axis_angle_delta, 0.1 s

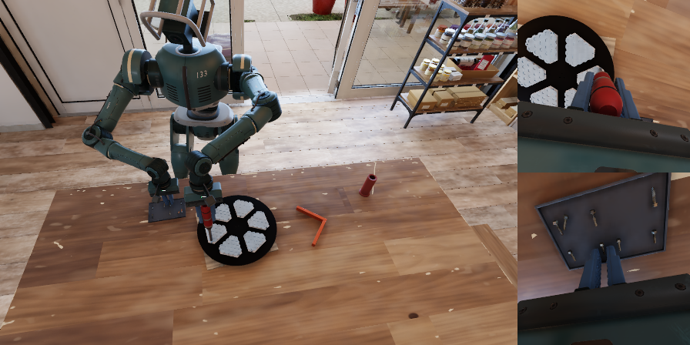R 438 -71 19, 0 0 -100, 22 -97 0, 10. L 623 133 205, 25 6 -97, 24 -97 0, 30. Base. Camera 1100 282 983, -66 1 -75, -2 100 4

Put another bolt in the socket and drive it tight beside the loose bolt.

right position: 0.0 0.0 -0.3; rotation: 0.37 -0.08 0.92 0.1
left position: -0.1 0.0 -0.4; rotation: -0.14 0.98 -0.11 0.3; gripper: 0.0
base: 0.0 0.0 0.0
